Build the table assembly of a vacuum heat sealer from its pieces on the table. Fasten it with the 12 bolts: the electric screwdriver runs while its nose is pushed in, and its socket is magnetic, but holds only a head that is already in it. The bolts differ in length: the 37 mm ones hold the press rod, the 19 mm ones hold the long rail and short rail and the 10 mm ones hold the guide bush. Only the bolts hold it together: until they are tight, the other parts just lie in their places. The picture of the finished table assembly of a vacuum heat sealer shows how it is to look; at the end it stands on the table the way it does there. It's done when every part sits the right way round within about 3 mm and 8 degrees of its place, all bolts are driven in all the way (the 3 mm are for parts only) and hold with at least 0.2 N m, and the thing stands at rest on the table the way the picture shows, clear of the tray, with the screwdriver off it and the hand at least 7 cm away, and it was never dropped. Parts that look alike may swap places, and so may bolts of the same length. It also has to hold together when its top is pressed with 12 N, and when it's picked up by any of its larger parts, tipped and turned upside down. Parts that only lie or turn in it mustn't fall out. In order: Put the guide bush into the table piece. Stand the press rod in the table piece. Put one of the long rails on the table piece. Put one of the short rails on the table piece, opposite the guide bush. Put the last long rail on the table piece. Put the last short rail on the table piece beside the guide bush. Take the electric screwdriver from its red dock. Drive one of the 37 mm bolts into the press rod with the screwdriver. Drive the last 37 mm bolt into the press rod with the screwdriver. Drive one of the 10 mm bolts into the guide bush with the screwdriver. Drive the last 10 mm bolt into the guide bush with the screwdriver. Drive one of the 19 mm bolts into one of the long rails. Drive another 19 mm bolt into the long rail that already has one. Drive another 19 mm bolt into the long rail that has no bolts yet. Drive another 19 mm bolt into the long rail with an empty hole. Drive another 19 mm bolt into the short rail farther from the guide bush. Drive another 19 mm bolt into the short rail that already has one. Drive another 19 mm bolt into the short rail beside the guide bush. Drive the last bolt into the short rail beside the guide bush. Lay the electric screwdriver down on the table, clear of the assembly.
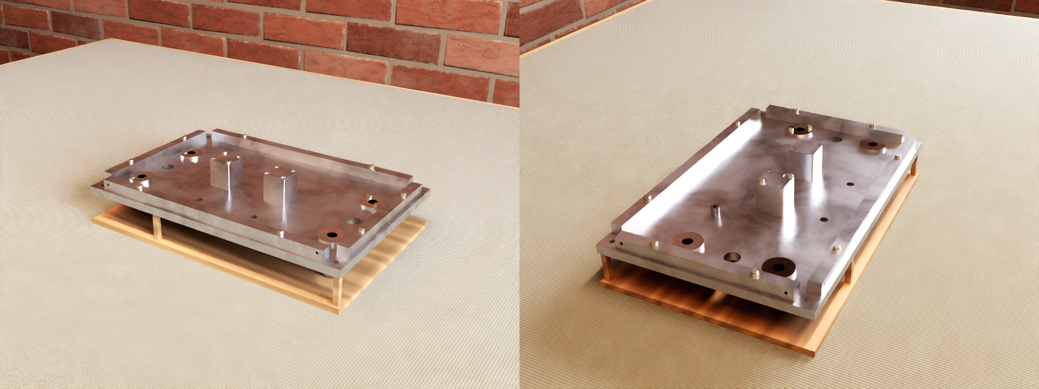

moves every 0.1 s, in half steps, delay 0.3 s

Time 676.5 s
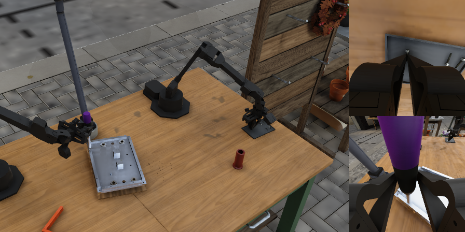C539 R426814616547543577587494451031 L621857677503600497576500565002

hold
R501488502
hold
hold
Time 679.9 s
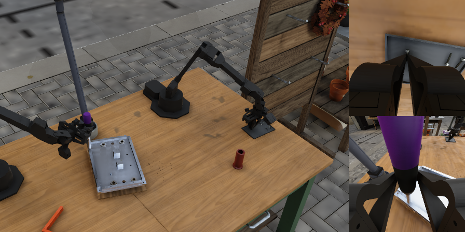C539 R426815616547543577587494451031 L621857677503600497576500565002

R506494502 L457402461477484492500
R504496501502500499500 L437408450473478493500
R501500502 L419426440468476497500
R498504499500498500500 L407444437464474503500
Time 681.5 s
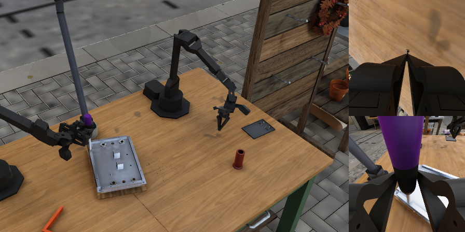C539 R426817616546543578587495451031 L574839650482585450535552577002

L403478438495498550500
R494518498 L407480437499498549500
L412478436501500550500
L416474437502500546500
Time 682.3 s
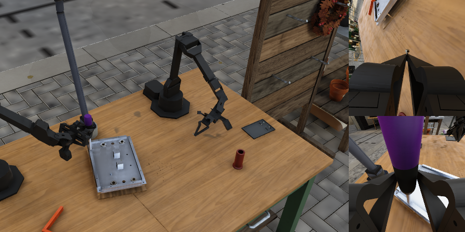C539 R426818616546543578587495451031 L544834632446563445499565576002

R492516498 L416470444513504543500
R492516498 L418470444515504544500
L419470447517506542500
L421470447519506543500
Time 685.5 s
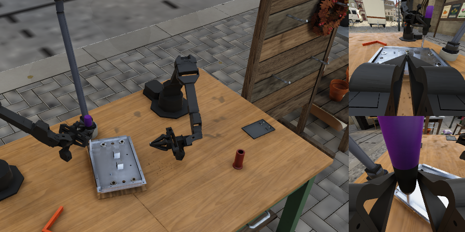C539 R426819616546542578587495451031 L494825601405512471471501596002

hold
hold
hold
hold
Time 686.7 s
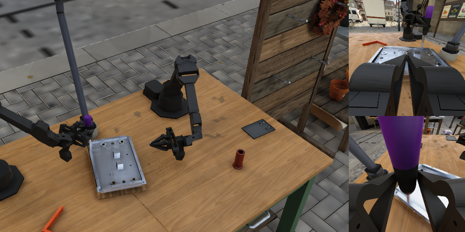C539 R426819616546542578587495452031 L494825601405512471471501596002

R500486500501500496500
R506470500502500492500
R508460500503502490500
R511456499
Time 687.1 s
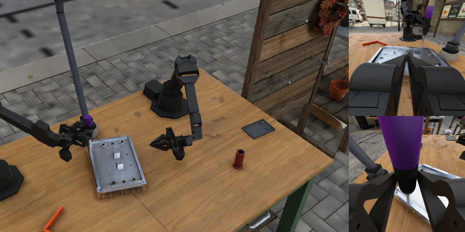C539 R426819616546542578587495452031 L494825601405512471471501596002

R511448499
R509432496
R509420498503502490500
R508420500
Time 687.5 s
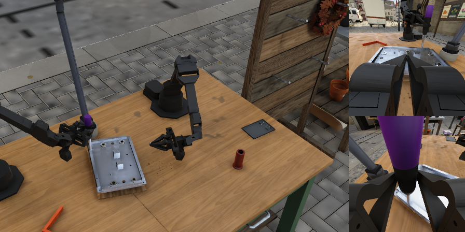C539 R426818616546542578587494451031 L494825601405512471471501596002

R508428502
hold
hold
hold
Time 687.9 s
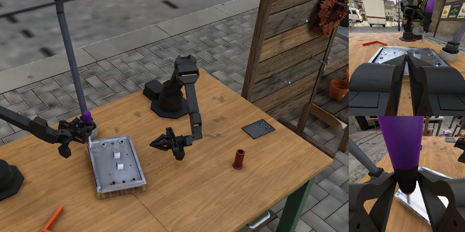C539 R426812616547543578587495451031 L494825601405511471471501596002

hold
hold
hold
hold
hold
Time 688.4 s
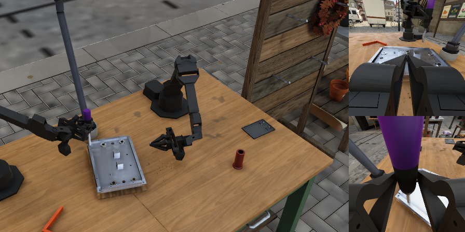C539 R426811616547543577587494451031 L494825601405511471471501596002

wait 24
R518454503503502490500 L497484495498508499500
R537444502502504492500 L497484497497518497500
R563434498502508492500 L495484496497528495500
R586434495502510492500 L492482498496536493500
R606438490502512494500 L490482499495542495500
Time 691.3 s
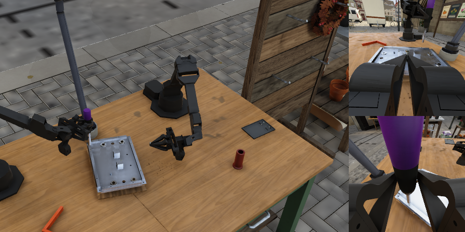C539 R428809616547543577586494450031 L494825601404512474474500597002

R624440486502514494500 L490482499495544496500
R635436483502514492500 L492484500496544501500
R642434483500514492500 L494484500497540503500
R639432486501514490500 L494484500496534505500
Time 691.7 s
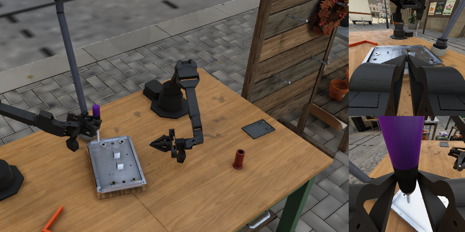C539 R439804615551543575584494446031 L493824601402515491491501600002

R634432487501512490500 L494484500496528505500
R631430484501510490500 L494484498497520503500
R632428478502510492500 L494484498495514503500
R631428476502510492500
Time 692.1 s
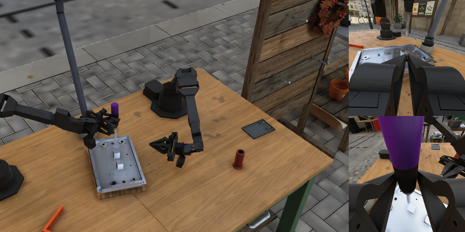C539 R459798613556543571580494441031 L492824602401513511511501599002

R628430479500510492500 L497484497496506501500
R614436484501508490500
R594444489501506490500 L497486497
R571452490
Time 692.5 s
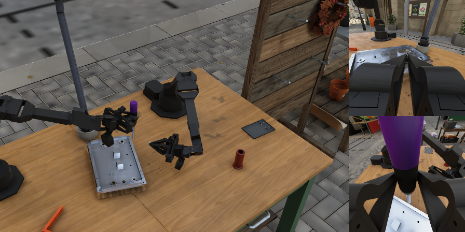C539 R479793611559543568577494436031 L492824602402511517518501598002

R552460491501504490500
R533462492
R518464495501502490500
hold
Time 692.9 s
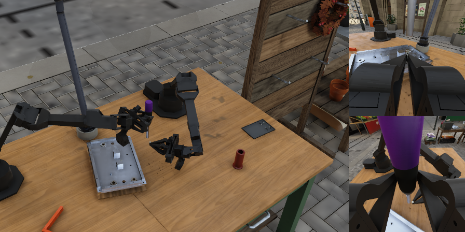C539 R494791610561543566575494434031 L492824602402511518518501598002

R503460497
hold
hold
hold
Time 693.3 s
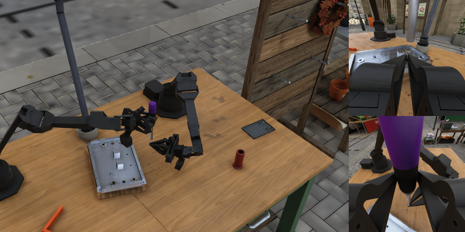C539 R497792609562544565575493434031 L492824602402511518518501598002

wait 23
L497484497
L501474498496498501500
L502462499493494502500
L505454497
L507446496491494502500
L509446498
L508452502
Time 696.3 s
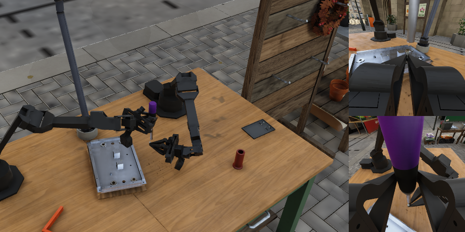C539 R497792609562543565575493434031 L492824602402511517517501598002

L507456504494498500500
L505458504
L506458502
L504456501491498502500
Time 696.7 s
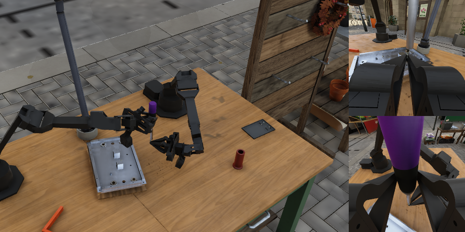C539 R497792609562543565575493434031 L493821602402511516516502599002

L506458502
L505460504489500501500
L507460504
hold
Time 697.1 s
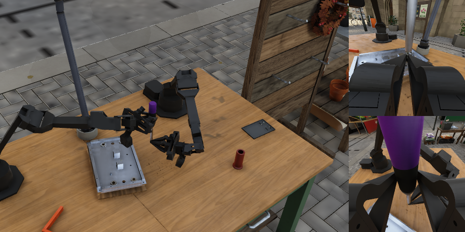C539 R497792609562543565575493434031 L493820602402510516516501599002

hold
hold
L504454501
L501448498487500503500
L501446498
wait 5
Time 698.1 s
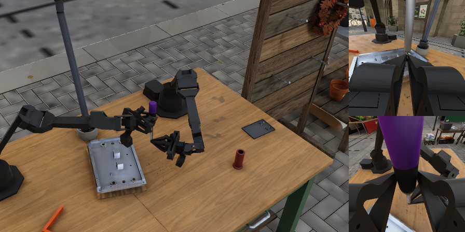C539 R497791609562543565575493434031 L493820603402510516517501599002

hold
hold
hold
hold
L499448496487498501500
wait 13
L501450496
L505452497
L509456498490498499500
L512468495492498500500
L512480493496498501500
L512482493
L512480495
L505466495491500502500
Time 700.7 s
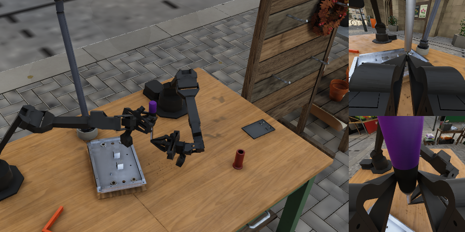C539 R497791609562543565575492434031 L493820602402510516516501599002

L501450498489500501500
L501448498487500501500
L501448498
hold
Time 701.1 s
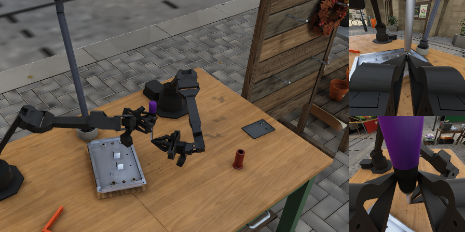C539 R497791609562543565575492434031 L494819602402510516516501599002

hold
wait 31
L499450498487500501514
L499450498487500501510
L499454498489500501500
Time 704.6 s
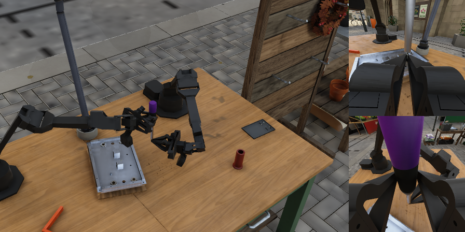C539 R497791609562543565575492434031 L494819602402510516516502599002

hold
hold
hold
R488460497502500492500 L513464499488498499500
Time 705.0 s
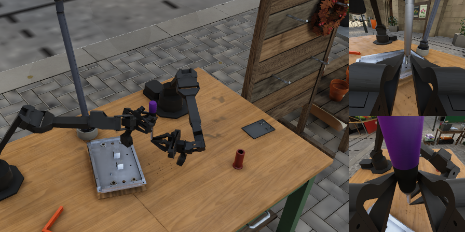C539 R497791609562543565575492434031 L494817602402510516516503599012

R466454495503500490500 L539468502485496494500
R441450488503500488500 L567472506480494490500
R416438473 L593474515471490486500
R406434458 L606478523463488484500
R404448443505504489500 L601484534458486478500
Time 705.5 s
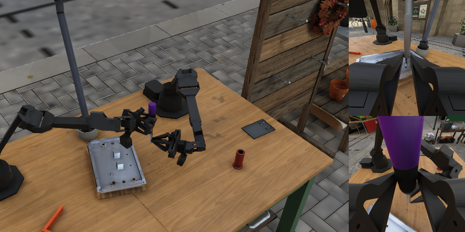C539 R495794609561544566575493434031 L495818602402511516516503599012

R402466434505506491500 L597490541457486476500
R398476426504506493500 L594494544456486471500
R394482423504506493500 L595496547457486469500
R393486421504506493500 L596502549457486468500
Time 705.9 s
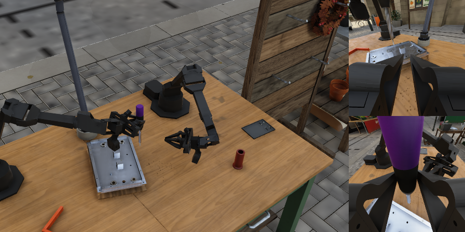C539 R482794604562543566575492435031 L511819606402520507511518598012

R395492421504508495500 L598504552458486466500
R396494424504510495500 L599504554458486464500
R399496431504510495500 L603502555459486462500
R401500436504508493500 L605502556461488460500
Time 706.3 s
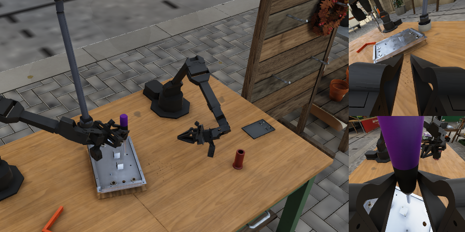C539 R467798592563544564574492433031 L525822613406535495509537593012

R410504442504508493500 L609502555464488457500
R424508452504508495500 L609502555467488456500
R444512464 L611500557470490452500
R465518478503504497500 L612500562472490451500
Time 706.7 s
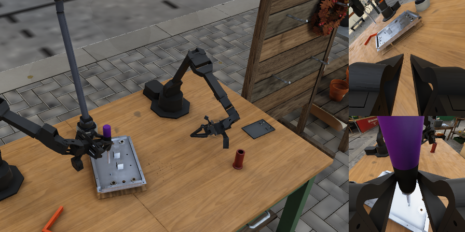C539 R450804579565544562571494430031 L543826622417551479512554583012

R481518486 L613500564476492450500
R491508494504502495500 L613502564479492449500
R499500498 L617502565481494447500
L621502564484496444500
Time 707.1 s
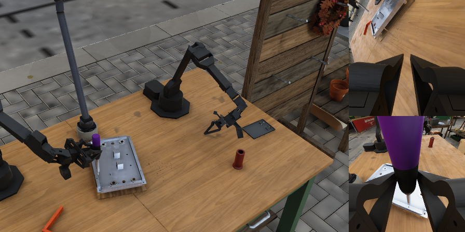C539 R443810575566544561569495428031 L558829630430564468521561577012

R502490499503502497500 L627500566488498445500
L630502565494500445500
L632502563498502446500
L634502562502506447500
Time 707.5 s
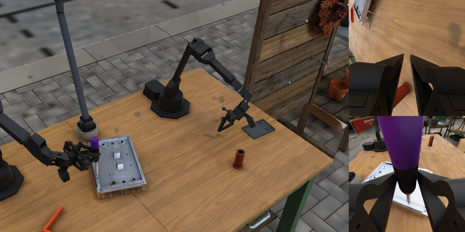C539 R442812574566544561569495428031 L578833642452578461536559572012

L634506564507508450500
L635510568512512456500
L634510570516514457500
L632508571517516459500
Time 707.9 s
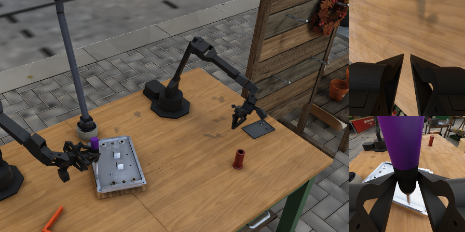C539 R442812574566544561569496428031 L595836651470588462551548572012

L629508573519518460500
L628510570523520463500
L626512570525522468500
L619514564526524472500
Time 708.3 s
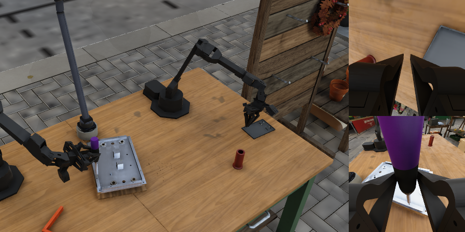C539 R442812574566544561569496428031 L616840663488596474566527570012

L608516559525522476500
L594518551522520479500
L576520540517516484500
L559518528512512487500
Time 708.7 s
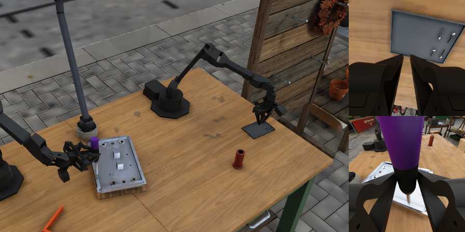C539 R441812574566544561569496428031 L631844672498599487576510564012

L539514517
L522510510504504495500
L511506505
hold
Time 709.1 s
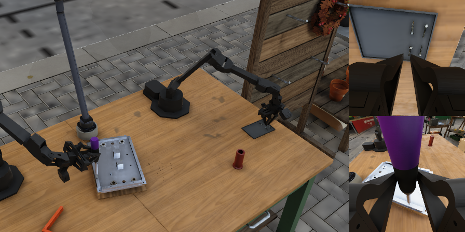C539 R441812574566544561569496428031 L641850679503600496581500558012

hold
hold
hold
hold
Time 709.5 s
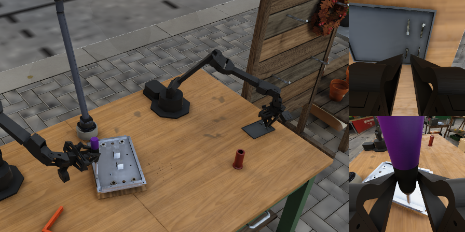C539 R441812574566544561569496428031 L642853679504600497582498557012

hold
hold
hold
hold
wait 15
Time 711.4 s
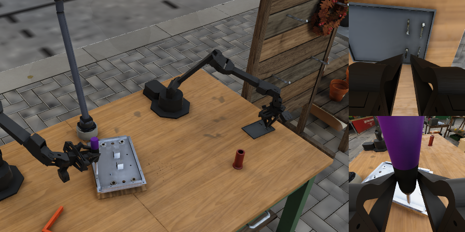C539 R441812574566544561569496428031 L642853679504600497582498557012

hold
hold
hold
hold
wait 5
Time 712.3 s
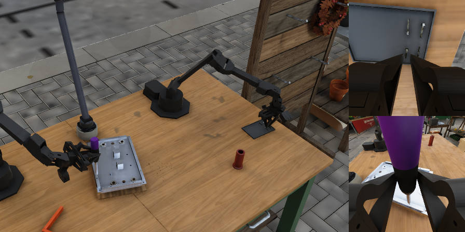C539 R441812574566544561569496428031 L642853679504600497582498557012

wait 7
L506488500501502496500
R504486499 L510490494499510496500
R504490499 L509494488500516494500
R504492499 L508502488499516496500
R504496499 L503504488
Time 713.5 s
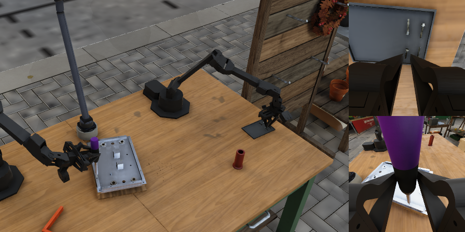C539 R441812574566544561569496428031 L642853679504600498582498557012

R504494499 L501506490
R502494499 L500502492501504498500
R502494499501500496500 L502500492
R502494499 L502496492
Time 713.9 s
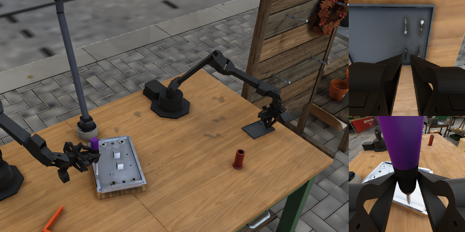C539 R441813574566544561569496428031 L642855679504600498586498552012

R502492499 L502494492
R502490501
L502494492
R502488501501500498500
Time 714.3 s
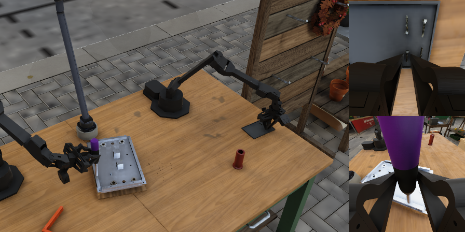C539 R441815574566544561569496428031 L642857679503600498586498551012

L502494494499502498488
hold
hold
hold
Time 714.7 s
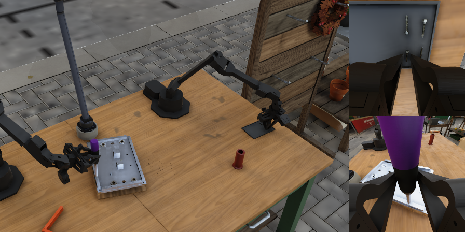C539 R441815575566544561569496428031 L642857679503600498586498551012

hold
hold
hold
hold
